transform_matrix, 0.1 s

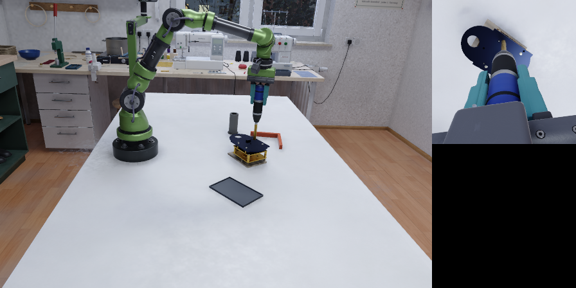R 456 -10 223, -1 0 -100, 97 -26 -1, 34. Camera 222 -1189 571, 7 91 -41, 100 -5 4
matrix: 0.262 0.965 -0.008 0.456 0.965 -0.262 0.000 -0.010 -0.002 -0.008 -1.000 0.223; gripper: 0.034

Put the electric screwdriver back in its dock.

matrix: 0.245 0.969 -0.008 0.456 0.969 -0.245 0.000 -0.010 -0.002 -0.008 -1.000 0.223; gripper: 0.000
